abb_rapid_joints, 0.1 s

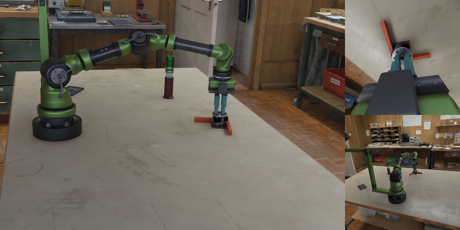R joints -13 69 -47 42 15 96 59, 598 -28 65, 2 1 -100, -96 27 -1, 14. Camera -49 -1558 633, 27 90 -34, 96 -27 5
MoveAbsJ [-12.6,68.7,-47.1,42.1,15.2,96.2,59.2], vmax, fine, tool0;
g_MoveTo 14.1;

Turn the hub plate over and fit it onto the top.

MoveAbsJ [-13.5,68.8,-47.6,42.3,14.5,95.8,59.3], vmax, fine, tool0;
g_MoveTo 0.0;
